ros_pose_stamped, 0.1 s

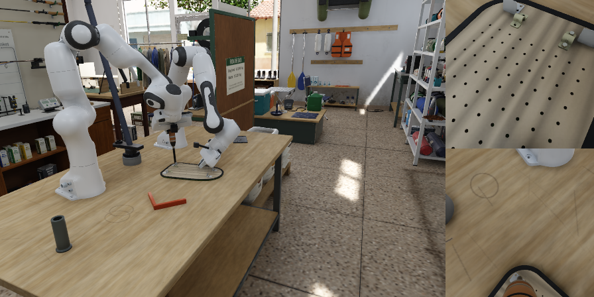R 248 45 197, -38 40 -83, 69 72 3, 33. L 405 59 25, -53 -47 -71, -65 76 -2, 1. Camera 1134 -1221 605, -40 86 -32, 91 42 -2
right_pose: {position: {x: 0.2485, y: 0.0451, z: 0.1971}, orientation: {x: -0.352, y: -0.890, z: -0.123, w: 0.262}}
right_gripper: {position: 0.0328}
left_pose: {position: {x: 0.4053, y: 0.0589, z: 0.0250}, orientation: {x: 0.314, y: -0.868, z: 0.141, w: 0.357}}
left_gripper: {position: 0.0009}

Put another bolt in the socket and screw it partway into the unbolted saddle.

right_pose: {position: {x: 0.2492, y: 0.0429, z: 0.2198}, orientation: {x: -0.352, y: -0.890, z: -0.122, w: 0.262}}
right_gripper: {position: 0.0228}
left_pose: {position: {x: 0.4042, y: 0.0596, z: 0.0214}, orientation: {x: 0.317, y: -0.864, z: 0.135, w: 0.367}}
left_gripper: {position: 0.0053}
